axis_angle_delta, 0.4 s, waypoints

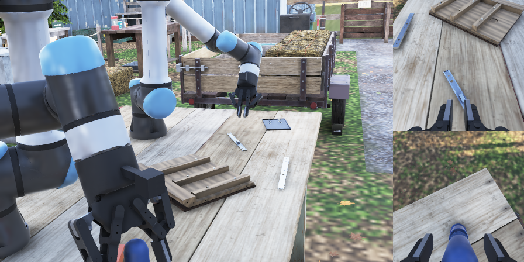R 570 -676 202, 36 -19 -91, -46 -89 1, 62. L 451 420 111, 0 -71 -71, -100 0 0, 14. Camera 804 -1100 524, -32 90 -30, 95 32 -5

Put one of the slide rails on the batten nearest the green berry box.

right position: -0.6 0.2 1.2; rotation: -1.00 0.00 -0.02 0.5; gripper: 6.3
left position: 0.0 0.0 0.0
